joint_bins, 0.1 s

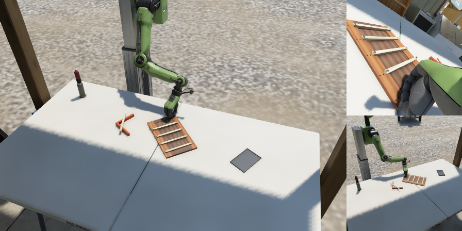R joints 2 36 77 -92 106, 358 -529 17, 0 -1 -100, -37 -93 1, 0, tips 17 38 105, 19 54 108, 7 44 76, -10 41 67. Torso joints 764. Base. Camera 821 -1827 1197, -25 72 -65, 95 33 -1

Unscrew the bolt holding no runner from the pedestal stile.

128 128 128 128 128 0 128 128 128 128 128 128 128 128 128 128 128 128 128 128 128 128
